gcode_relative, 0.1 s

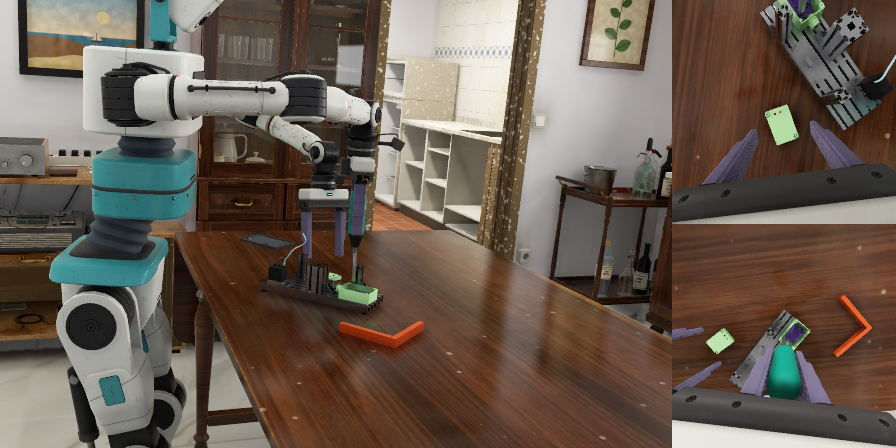R 508 19 947, 1 1 -100, 1 -100 -1, 37. L 454 222 830, 5 -17 -98, -85 -53 5, 91. Base. Camera 320 -1539 1292, 9 97 -21, 99 -8 7

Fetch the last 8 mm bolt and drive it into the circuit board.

T1 G91 G1 X0.2 Y-1.1 Z-2.5 A0.0 B0.0 C0.0 S0.4
T2 G91 G1 X0.4 Y-0.5 Z-1.6 A1.8 B0.4 C3.1 S94.9
